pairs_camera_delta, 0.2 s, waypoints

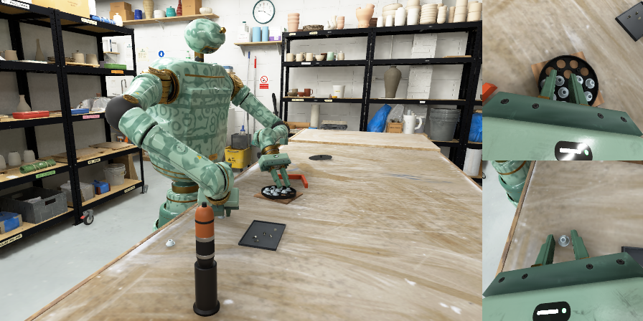R -61 156 948, 1 53 85, 100 1 -2, 32. L 154 87 1147, 29 84 -46, -91 9 -40, 25. Base. Camera 385, 0 -97 -23

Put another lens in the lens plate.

R: position x=+0 y=+4 z=+1 rotation rx=-0.2 ry=+0.0 rz=-0.1 | L: rotation rx=+0.0 ry=+0.2 rz=+0.0 | base forward=+0 left=+0 turn_left=+0.0
